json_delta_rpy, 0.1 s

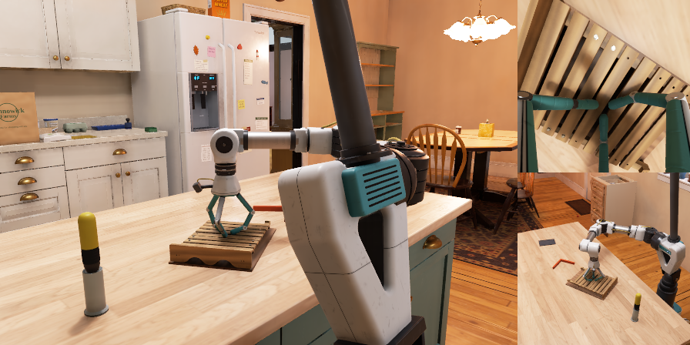R 603 -196 15, 0 0 -100, 51 -86 0, 19, tips 0 -17 168, 14 8 167, -14 8 167. Base. Camera -235 536 446, 68 -70 -20, -72 -69 -1

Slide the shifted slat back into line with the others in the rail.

{}
